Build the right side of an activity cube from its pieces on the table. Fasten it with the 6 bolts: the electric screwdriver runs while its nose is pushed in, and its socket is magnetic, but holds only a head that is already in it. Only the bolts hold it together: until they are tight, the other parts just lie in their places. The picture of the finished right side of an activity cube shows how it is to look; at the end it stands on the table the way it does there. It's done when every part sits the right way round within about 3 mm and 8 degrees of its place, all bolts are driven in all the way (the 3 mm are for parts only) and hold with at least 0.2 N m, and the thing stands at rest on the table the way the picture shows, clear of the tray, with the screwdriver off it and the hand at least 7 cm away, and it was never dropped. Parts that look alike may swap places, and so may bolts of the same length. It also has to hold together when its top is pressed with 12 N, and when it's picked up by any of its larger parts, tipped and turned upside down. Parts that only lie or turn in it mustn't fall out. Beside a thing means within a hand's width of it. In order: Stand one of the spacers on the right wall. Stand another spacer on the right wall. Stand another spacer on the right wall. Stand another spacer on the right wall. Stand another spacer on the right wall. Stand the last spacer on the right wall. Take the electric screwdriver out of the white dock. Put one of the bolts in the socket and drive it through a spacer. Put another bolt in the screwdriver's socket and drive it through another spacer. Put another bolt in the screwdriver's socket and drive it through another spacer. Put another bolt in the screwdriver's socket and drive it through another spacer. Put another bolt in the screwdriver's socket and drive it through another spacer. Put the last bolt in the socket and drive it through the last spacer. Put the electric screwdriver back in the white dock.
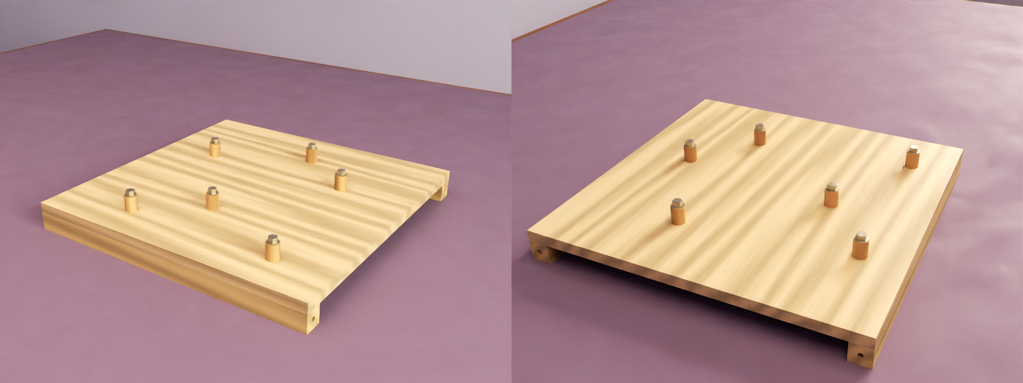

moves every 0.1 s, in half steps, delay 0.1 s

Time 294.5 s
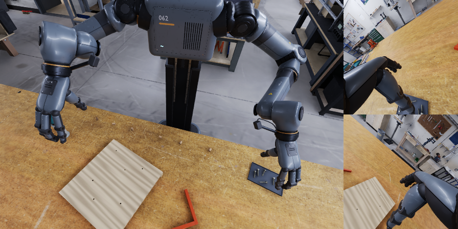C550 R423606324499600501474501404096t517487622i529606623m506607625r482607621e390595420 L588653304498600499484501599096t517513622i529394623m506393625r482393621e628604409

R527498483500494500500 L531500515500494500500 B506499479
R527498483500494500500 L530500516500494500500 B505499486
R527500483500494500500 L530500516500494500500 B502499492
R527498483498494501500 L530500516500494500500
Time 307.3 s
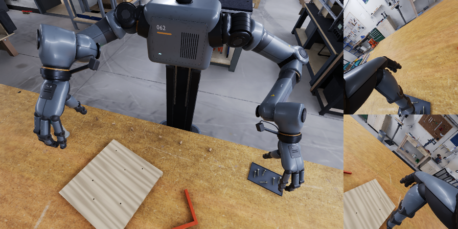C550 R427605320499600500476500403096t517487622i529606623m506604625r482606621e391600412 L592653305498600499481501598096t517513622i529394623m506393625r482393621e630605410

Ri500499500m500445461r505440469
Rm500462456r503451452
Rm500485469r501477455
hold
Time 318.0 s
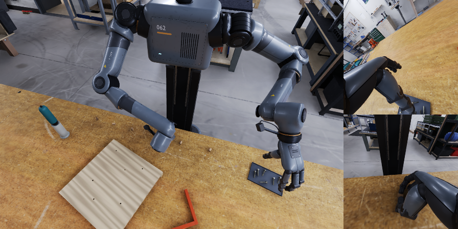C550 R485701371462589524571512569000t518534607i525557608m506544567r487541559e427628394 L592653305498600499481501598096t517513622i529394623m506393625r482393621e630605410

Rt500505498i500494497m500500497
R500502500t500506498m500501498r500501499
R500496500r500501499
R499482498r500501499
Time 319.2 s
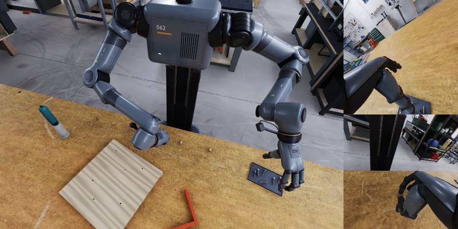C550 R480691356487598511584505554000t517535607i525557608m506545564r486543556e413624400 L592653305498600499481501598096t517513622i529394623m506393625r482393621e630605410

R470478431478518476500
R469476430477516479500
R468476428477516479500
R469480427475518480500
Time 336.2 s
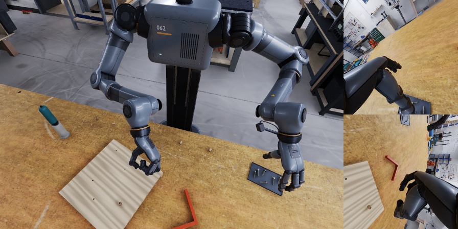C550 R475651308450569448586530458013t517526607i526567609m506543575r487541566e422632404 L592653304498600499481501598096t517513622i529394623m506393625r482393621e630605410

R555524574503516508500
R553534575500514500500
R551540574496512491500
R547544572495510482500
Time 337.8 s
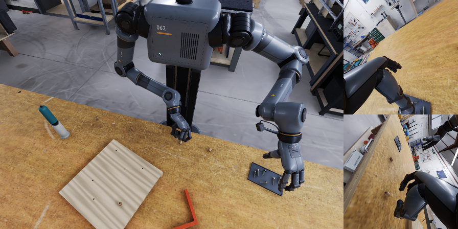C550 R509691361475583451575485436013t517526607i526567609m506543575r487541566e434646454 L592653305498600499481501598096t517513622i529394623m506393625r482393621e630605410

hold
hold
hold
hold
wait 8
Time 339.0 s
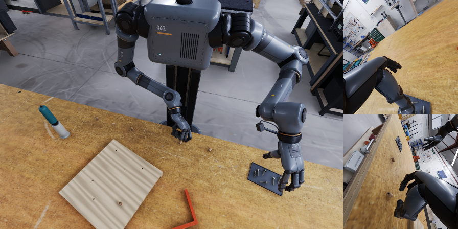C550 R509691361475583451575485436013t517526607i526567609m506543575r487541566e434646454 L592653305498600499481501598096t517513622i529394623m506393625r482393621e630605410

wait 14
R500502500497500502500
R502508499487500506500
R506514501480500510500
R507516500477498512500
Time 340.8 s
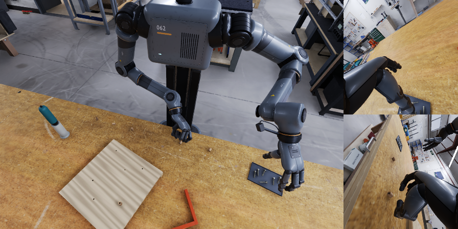C550 R510693361471578444576483437013t517526607i526567609m506543575r487541566e436647456 L592653305498600499481501598096t517513622i529394623m506393625r482393621e630605410

R506516498476498511500
R504518500479498509500
R503520501487498506500
R503518501493498504500
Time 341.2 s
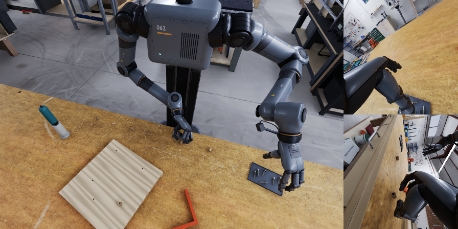C550 R511696360467567433578480441013t517526607i526567609m506543575r487541566e437647455 L592653305498600499481501598096t517513622i529394623m506393625r482393621e630605410

R502514499
R500510500
R499508498
R500506500
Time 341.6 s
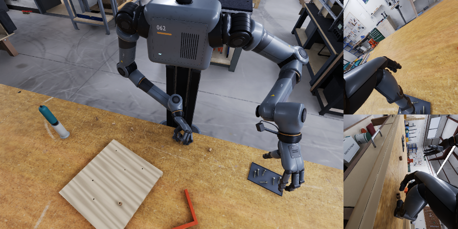C550 R511699360466566432578480441013t517526607i526567609m506543575r487541566e437647454 L592653305498600499481501598096t517513622i529394623m506393625r482393621e630605410

R500504500
hold
hold
Rt500504500i500497500
Rt500505500i499495500
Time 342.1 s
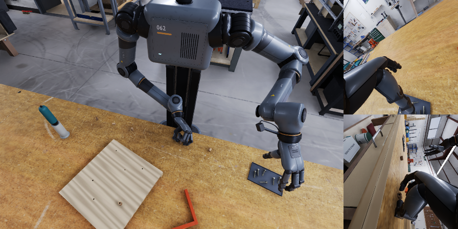C550 R511699360466566432578480441012t517527607i526566609m506543575r487541566e437647454 L592653305498600499481501598096t517513622i529394623m506393625r482393621e630605410

hold
Ri500497500
hold
Rt500497500
Rt501500499i500497499m500500498r500500499
Rt501503498i500495498m500500497r500500497
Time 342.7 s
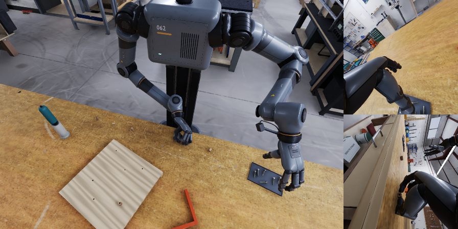C550 R511699360466566432578480441006t517529607i525561609m506543575r487541566e437647454 L592653305498600499481501598096t517513622i529394623m506393625r482393621e630605410

Rt501505498i500494498m500500497
Rt499500501i500503501m500500499r500499500
Ri500502502m500500503r500500503
Rt500501500i500499500m500500502r500500502
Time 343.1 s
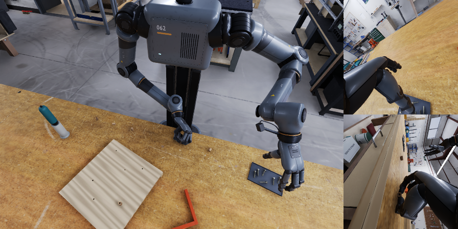C550 R511699360466566432578480441003t518532607i525559608m506543572r487540565e437647454 L592653305498600499481501598096t517513622i529394623m506393625r482393621e630605410

Rt501504499i500495498m500500498r500501498
Rt501506498i500494497r500500497
Rm500500497r500500497
Ri499495498m500500497r500500497
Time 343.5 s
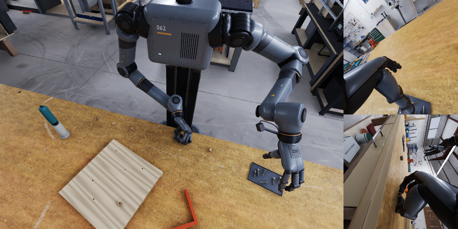C550 R511699360466566432578480441000t518533607i525557608m506543571r487541564e437647454 L592653305498600499481501598096t517513622i529394623m506393625r482393621e630605410

Rm500500497r500500497
Rt501505498m500500497r500500497
Rm500500497r500500497
Ri500494498m500500497
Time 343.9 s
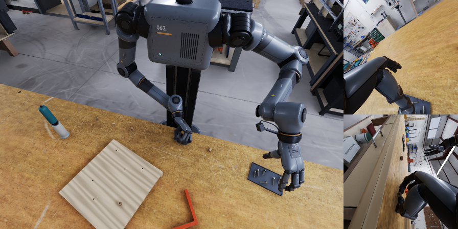C550 R511699360466566432578480441000t518534607i525557608m506544568r487541560e437647454 L592653305498600499481501598096t517513622i529394623m506393625r482393621e630605410

R498488497m500500497r500501498
R494474494502500499500m500501498
R489470486507506496500r500501499
R483474478515514493500m500501499r500501499
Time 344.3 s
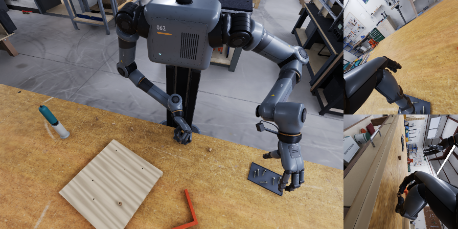C550 R510696359467567433578480441000t517533607i525556609m506544564r487542557e437647455 L592653305498600499481501598096t517513622i529394623m506393625r482393621e630605410

R475478469520520490500r500501499
R466482462522524486500
R459484455522524483500
R456484450522524483500
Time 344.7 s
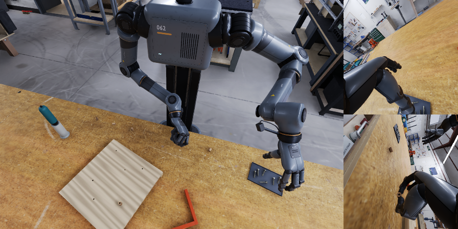C550 R504692352464579450566483427001t517533607i525556609m506545563r486543556e441648454 L592653305498600499481501598096t517513622i529394623m506393625r482393621e630605410

R449482447522524483500
R445482445521524481500e504506462
R442482444520524480500
R440482441519524478500
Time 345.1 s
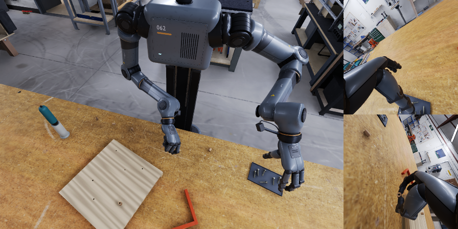C550 R493689341469590470550488414001t517533607i525556609m506545563r486543556e443650447 L592653305498600499481501598096t517513622i529394623m506393625r482393621e630605410

R438486438519524478500
R434488435517524479500
R429486434516524477500t501506498
R425484436515524476500
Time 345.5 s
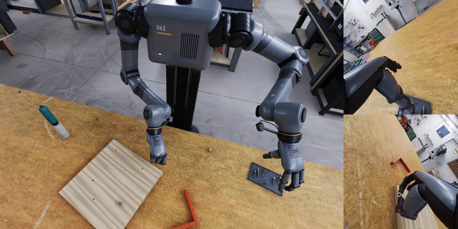C550 R479687329481597488532494405001t517533607i525556609m506545563r486543556e443650436 L592653305498600499481501598096t517513622i529394623m506393625r482393621e630605410

R424484437513524475500
R420486440513524475500e482488447
R420486442510524475500i500495497e468482447
R419486445510524475500t501506498i500494497
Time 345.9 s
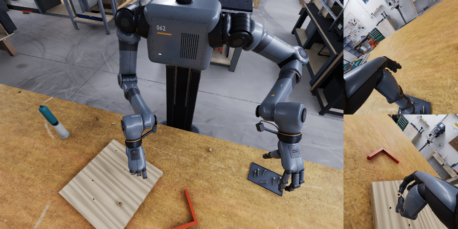C550 R464683315499600500514500401000t517534607i525556609m506545563r486543556e439647424 L592653305498600499481501598096t517513622i529394623m506393625r482393621e630605410

R417490449509524473500
R415494450507524474500
R410500453506524472500
R408504457504524473500
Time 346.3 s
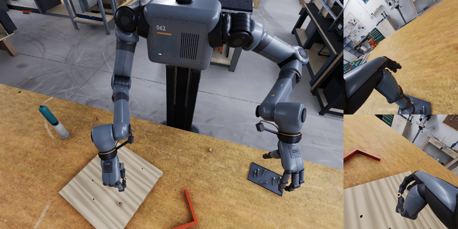C550 R446682304520598505496506400000t517534608i525556609m506545563r486543556e434642414 L592653305498600499481501598096t517513622i529394623m506393625r482393621e630605410

R408508462504524473500
R410510463503524472500
R414514470500524474500
R422520479499522477500
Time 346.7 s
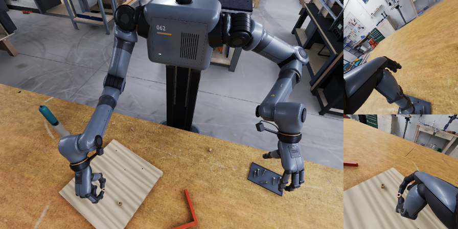C550 R427683296542591503481512403000t517534608i525556609m506545563r486543556e429636405 L592653305498600499481501598096t517513622i529394623m506393625r482393621e630605410

R439524487499516484500
R459522491
R479514497
hold
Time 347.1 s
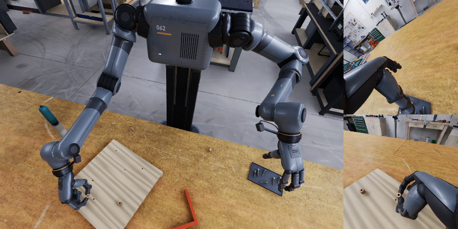C550 R416688293551586498473514405000t517534608i525556609m506545563r486543556e427633401 L592653305498600499481501598096t517513622i529394623m506393625r482393621e630605410

R500502500
hold
R500500500
hold
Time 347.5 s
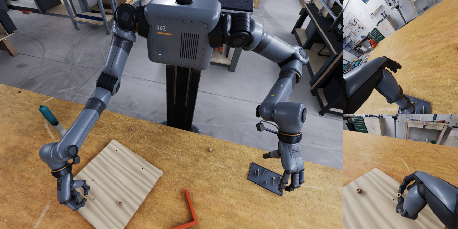C550 R416688292550587498473513405000t517534608i525556609m506545563r486543556e427633400 L592653305498600499481501598096t517513622i529394623m506393625r482393621e630605410

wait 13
R503500501
R512504500
R517508501
R517510501
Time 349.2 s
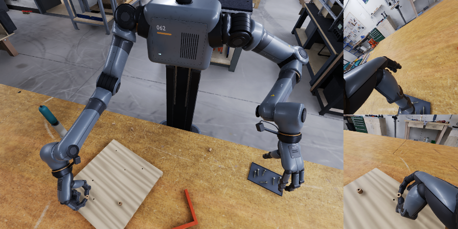C550 R418689292550587498473513405000t517534608i525556609m506545563r486543556e428633401 L592653305498600499481501598096t517513622i529394623m506393625r482393621e630605410

R513510499499500498500
R511512498t502507497
R507510500
R504510502
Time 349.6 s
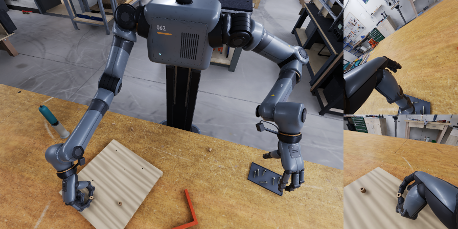C550 R420691292551586498473513405000t517534608i525556609m506545563r486543556e429634401 L592653305498600499481501598096t517513622i529394623m506393625r482393621e630605410

R501508502
R500506500
hold
hold
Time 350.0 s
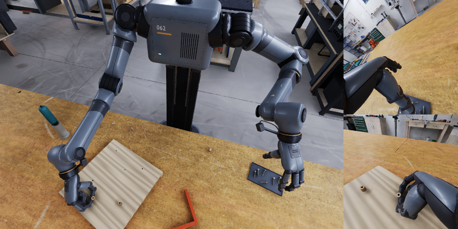C550 R421693292551586498473513405000t517534608i525556609m506545563r486543556e429634401 L592653305498600499481501598096t517513622i529394623m506393625r482393621e630605410

R500500500t501504499i500496498
Rt500501500i500499500
Rt500499500i500501500
Rt500498500i500502500
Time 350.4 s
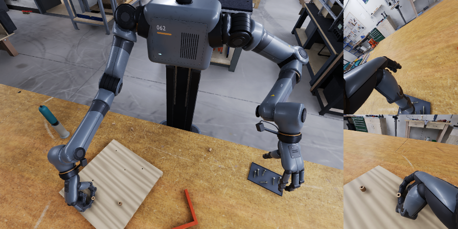C550 R421693292551586498473513405000t517534608i525556609m506545563r486543556e429634401 L592653305498600499481501598096t517513622i529394623m506393625r482393621e630605410

Rt500497500i500503500
Rt500497500i500503500
Rt500499500i500503500m500499504r500499503
R500500500m500500506r500498506
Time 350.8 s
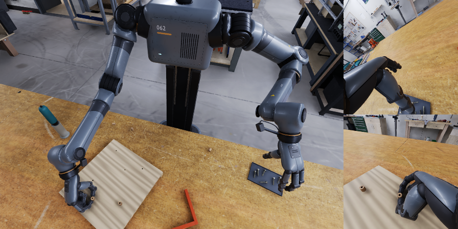C550 R421693292551586498473513405005t517531608i525559609m506545564r486543557e429634401 L592653305498600499481501598096t517513622i529394623m506393625r482393621e630605410

Rt500498500i500504500m500500506r500498507
Rt501495500i501507500m500500506r500499506
Rm500499505r500500504
Rt500497500
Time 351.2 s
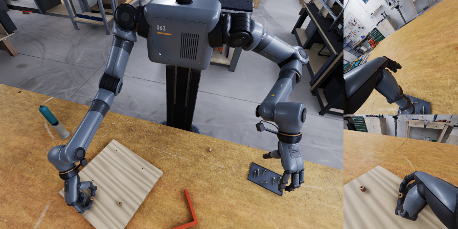C550 R421693292551586498473513405010t517528608i526565609m506544572r487540565e429634401 L592653305498600499481501598096t517513622i529394623m506393625r482393621e630605410

Ri500501500m500500502
Rr500500501
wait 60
R500494500
R501474502
